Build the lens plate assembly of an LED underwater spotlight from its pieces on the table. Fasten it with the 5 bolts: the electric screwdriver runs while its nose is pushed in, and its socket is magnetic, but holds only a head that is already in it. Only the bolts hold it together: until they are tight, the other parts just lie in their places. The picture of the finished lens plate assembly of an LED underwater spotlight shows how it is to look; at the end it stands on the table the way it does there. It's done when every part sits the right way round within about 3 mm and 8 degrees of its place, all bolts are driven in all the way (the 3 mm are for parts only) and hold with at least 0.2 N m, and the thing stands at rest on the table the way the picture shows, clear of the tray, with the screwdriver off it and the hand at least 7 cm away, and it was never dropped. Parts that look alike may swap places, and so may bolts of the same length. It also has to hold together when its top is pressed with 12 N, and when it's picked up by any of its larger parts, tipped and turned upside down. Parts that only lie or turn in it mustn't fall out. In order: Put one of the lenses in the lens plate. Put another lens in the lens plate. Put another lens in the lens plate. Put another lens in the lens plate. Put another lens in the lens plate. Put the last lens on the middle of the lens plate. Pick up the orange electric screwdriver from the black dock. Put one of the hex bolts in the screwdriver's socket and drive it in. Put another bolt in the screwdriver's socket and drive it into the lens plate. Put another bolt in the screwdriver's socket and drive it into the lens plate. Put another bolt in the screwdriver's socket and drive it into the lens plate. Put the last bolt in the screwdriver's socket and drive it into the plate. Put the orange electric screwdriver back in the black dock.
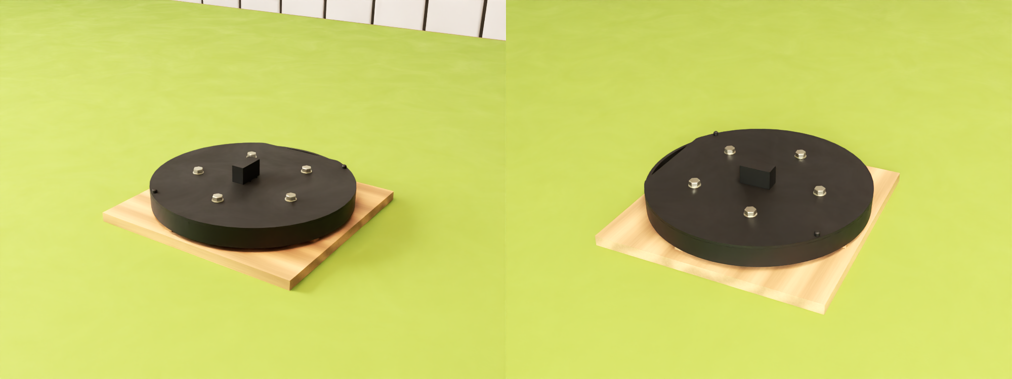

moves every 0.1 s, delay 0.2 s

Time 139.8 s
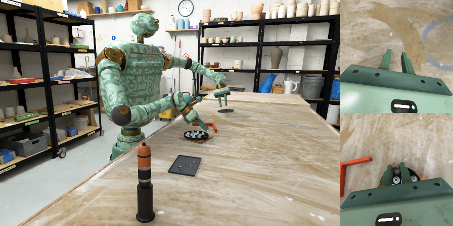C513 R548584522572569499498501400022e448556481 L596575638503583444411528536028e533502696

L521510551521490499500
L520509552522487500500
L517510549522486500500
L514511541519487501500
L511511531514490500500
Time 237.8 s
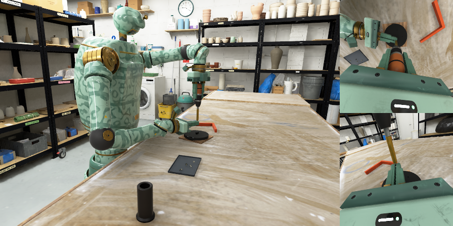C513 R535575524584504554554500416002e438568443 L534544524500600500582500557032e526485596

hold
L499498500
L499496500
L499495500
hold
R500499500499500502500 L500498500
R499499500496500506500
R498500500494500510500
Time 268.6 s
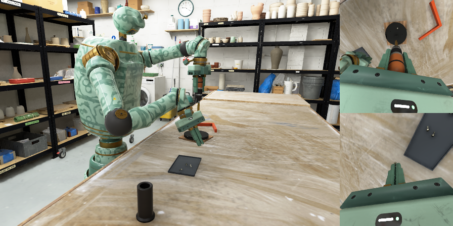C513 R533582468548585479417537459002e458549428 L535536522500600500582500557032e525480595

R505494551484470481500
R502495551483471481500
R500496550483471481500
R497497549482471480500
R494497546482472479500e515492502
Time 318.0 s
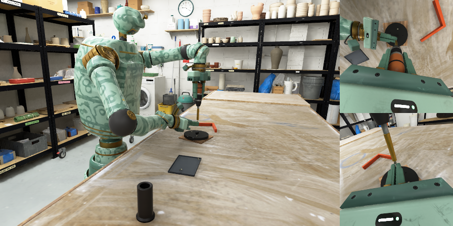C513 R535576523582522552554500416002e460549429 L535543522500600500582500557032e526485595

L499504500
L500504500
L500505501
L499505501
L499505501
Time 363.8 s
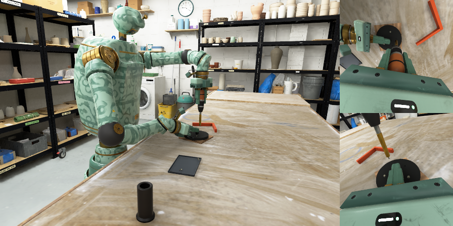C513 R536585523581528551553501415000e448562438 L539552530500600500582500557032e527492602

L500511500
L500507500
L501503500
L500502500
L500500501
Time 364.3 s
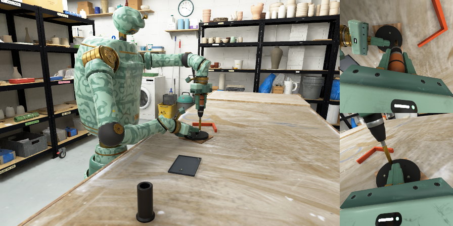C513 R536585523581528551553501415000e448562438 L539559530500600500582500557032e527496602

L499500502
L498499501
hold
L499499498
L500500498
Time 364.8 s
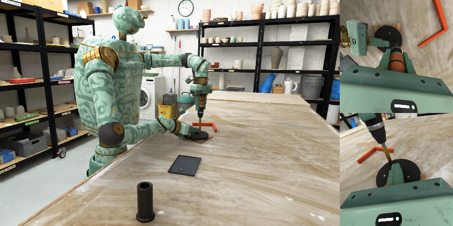C513 R536585523581528551553501415000e448562438 L539560531500600500582500557032e527497602

L501500499
L501500501
L501500502
hold
L499500501
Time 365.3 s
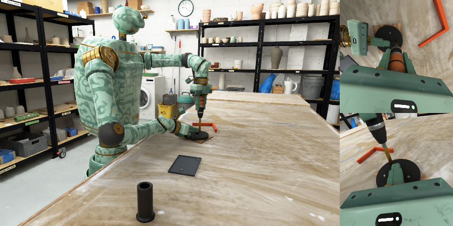C513 R536585523581528551553501415000e448562438 L539560530500600500582500557032e527497601

hold
hold
L499500500
hold
L500499500
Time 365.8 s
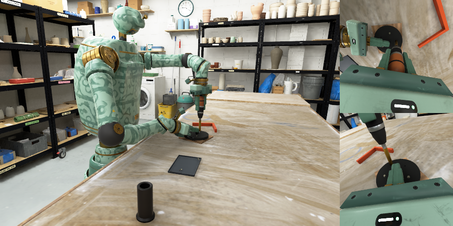C513 R536585523581528551553501415000e448562438 L539560530500600500582500557032e527497602

hold
hold
hold
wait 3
L499500500
L499502500
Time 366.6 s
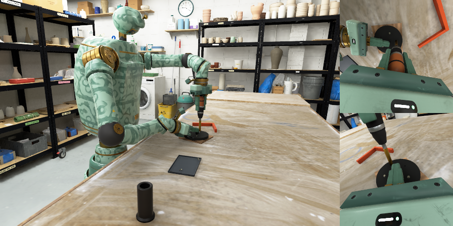C513 R536585523581528551553501415000e448562438 L539560530500600500582500557032e527497602

L500504500
L500504500
L500505500
L500505500
hold
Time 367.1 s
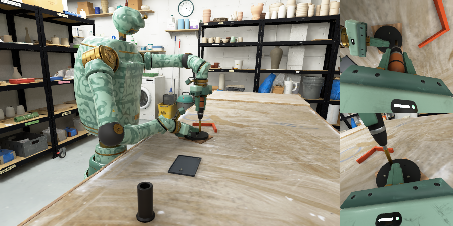C513 R536585523581528551553501415000e448562438 L539561530500600500582500557032e527498602

L500504500
hold
L500504501
hold
L500504500
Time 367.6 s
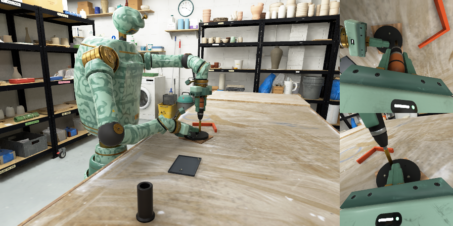C513 R536585523581528551553501415000e448562438 L539562530500600500582500557032e527498601

L500505500
hold
hold
hold
hold
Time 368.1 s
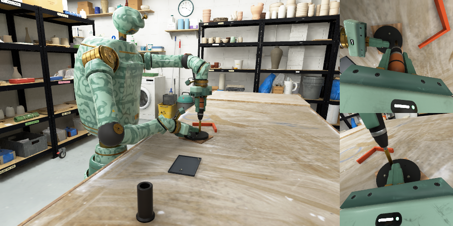C513 R536585523581528551553501415000e448562438 L539562530500600500582500557032e527498601

L500505500
hold
hold
hold
hold
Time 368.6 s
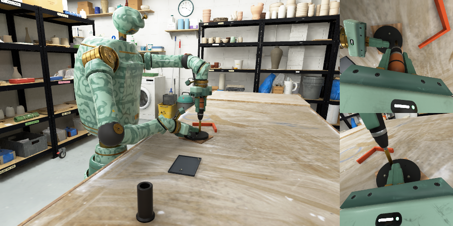C513 R536585523581528551553501415000e448562438 L539562530500600500582500557032e527499601

hold
hold
hold
hold
hold
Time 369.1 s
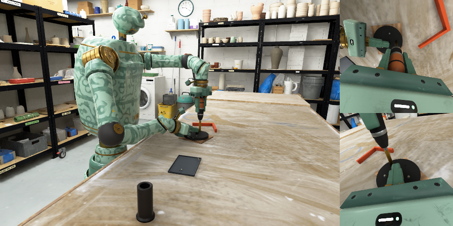C513 R536585523581528551553501415000e448562438 L539562530500600500582500557032e527499601

hold
hold
hold
hold
hold
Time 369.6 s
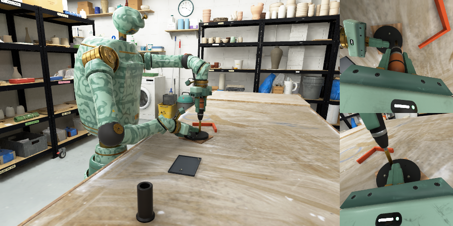C513 R536585523581528551553501415000e448562438 L539562530500600500582500557032e527499601

hold
hold
hold
hold
hold
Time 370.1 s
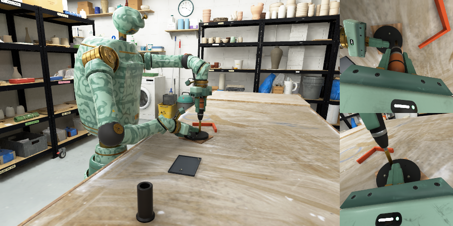C513 R536585523581528551553501415000e448562438 L539562530500600500582500557032e527499601

hold
hold
hold
hold
hold
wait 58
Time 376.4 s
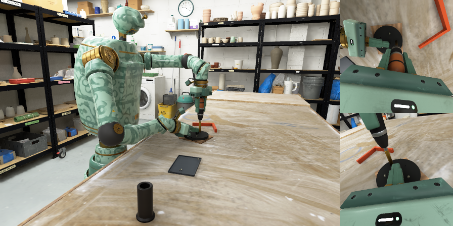C513 R536585523581528551553501415000e448562438 L539562530500600500582500557032e527499601

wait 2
L500503500
L500501500
L500498500
L500495500
L500491500
R499502500 L500483500
R498500499 L499476500
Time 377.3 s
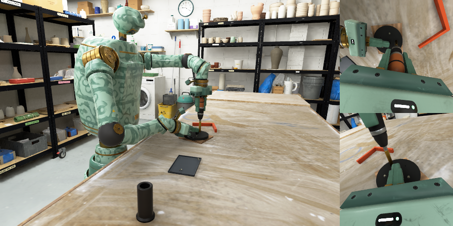C513 R536585523581528551553501415000e448562438 L539561530500600500582500557032e527498601

R497496498 L499472500
R496491495499501502500 L498466496
R495488490499503504500 L495462491
R496489480498508507500 L493464486
R499492471496512511500 L492470483
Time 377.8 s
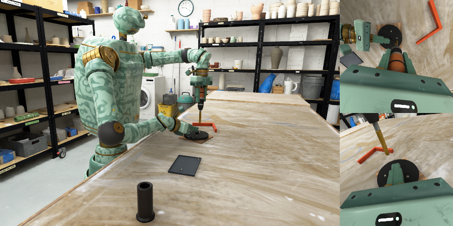C513 R535583522581531550552501415000e448560436 L538547529500600500582500557032e527490601

R500497462495515516500 L493480485
R499502456494517519514 L495489489
R495505452494517519510 L497495494
R492506450494515519500
R489506448495513518500
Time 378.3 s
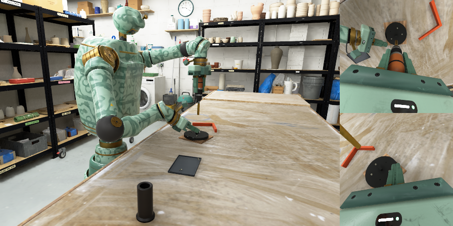C513 R533581503579554527529505405013e449554429 L535536522500600500582500557032e525480594

R487506449496511518500 L499499501
R486506450496510517500
R485505450496509517500
R484504450496508518500
R484504450497507518500
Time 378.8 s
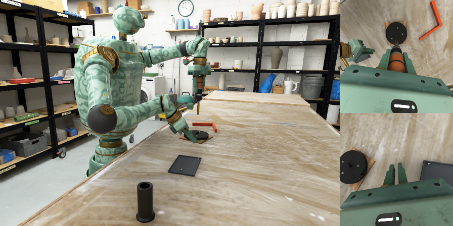C513 R527584477562579507507503400010e447543418 L535536522500600500582500557032e525480594

R482503450498505519500
R480502450498504519500
R479501451499502521500
R478502454500500522500
R480503460501498521500
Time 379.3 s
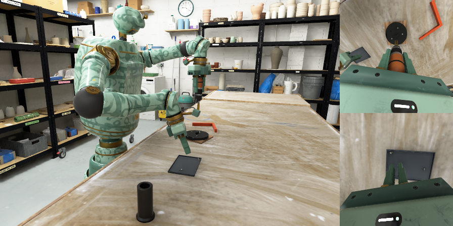C513 R517586451533595499498499400010e442529409 L535536522500600500582500557032e525480594

R482504468501498518500
R487505478501498513500
R492505488500498508500
R496503495500499504500
hold
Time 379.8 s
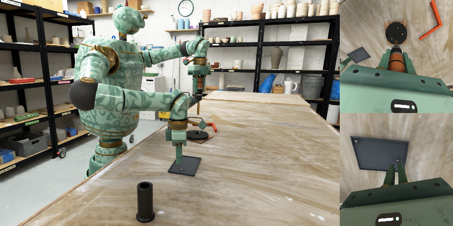C513 R508588434502600501501501400010e440522406 L535536522500600500582500557032e525480594

hold
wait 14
R499502500
R499505500
R499509500
R499512500500501500500
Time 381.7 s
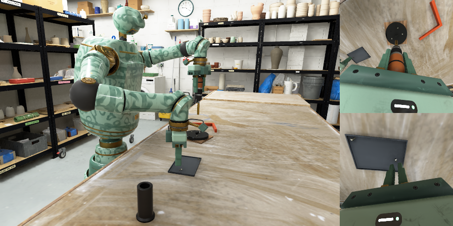C513 R507589433500600501501501400010e441522406 L535536522500600500582500557032e525480594

R499511499
R499508500
R500504500
R500502501
hold
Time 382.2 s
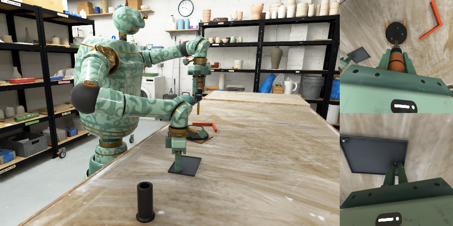C513 R507594433500600501500501400010e441525407 L535536522500600500582500557032e525480594

hold
R500501500
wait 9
R500500500
hold
R500500501500500500490
hold
hold
hold
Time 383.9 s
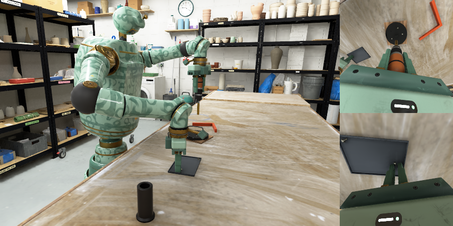C513 R507595433500600501500501400003e441525407 L535536522500600500582500557032e525480594

hold
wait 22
R499499500
R500497500
R501492501499501497500
R504486504497503492500
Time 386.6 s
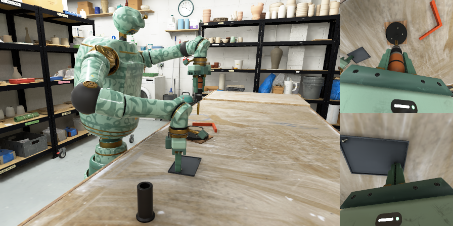C513 R507595433500600501500501400002e441525407 L535536522500600500582500557032e525480594

R508482507495505486500
R514479513494506479500
R518476520494507472500
R520475529495505469500
R521475535498503468500
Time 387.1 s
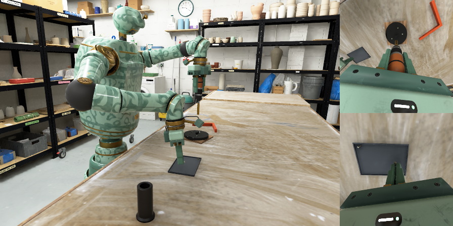C513 R511588436519598494493495400002e438522406 L535536522500600500582500557032e525480594

R521475540500500469500
R520475544502496470500
R520476547504493472500
R519479548505491474500
R518483550505488475500
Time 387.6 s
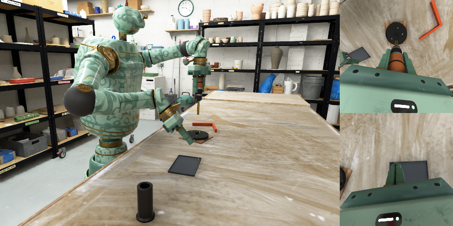C513 R522574455568573489487498401002e436528408 L535536522500600500582500557032e525480594

R517486551505485476500
R516490551506481478500
R514495552506478480500
R512499552505475483500
R509504550504473486500
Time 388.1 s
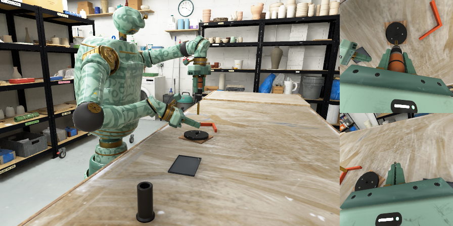C513 R532566481592537514512508401002e438542415 L535536522500600500582500557032e525480594

R506508546502471489500
R501512542499469493500
R497516540497468496500
R495518537495469499500
R494518533494472501500
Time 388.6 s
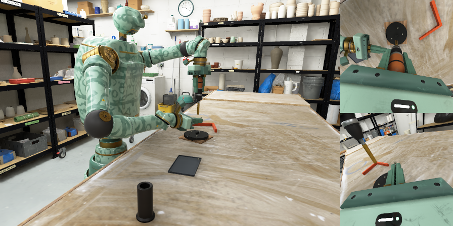C513 R537568506579514559559506420002e444548421 L535536522500600500582500557032e525480594

R495515526494478501500
R498511517495486501500
R501506510497493501500
hold
hold
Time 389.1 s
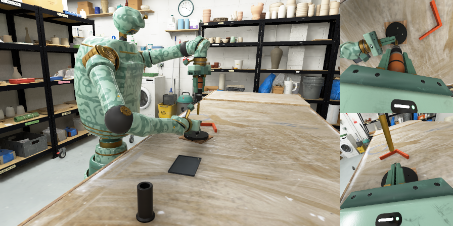C513 R535576522547520586588501452002e459545425 L535536522500600500582500557032e525480594

hold
hold
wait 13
L499500500
L499505500
L499510501
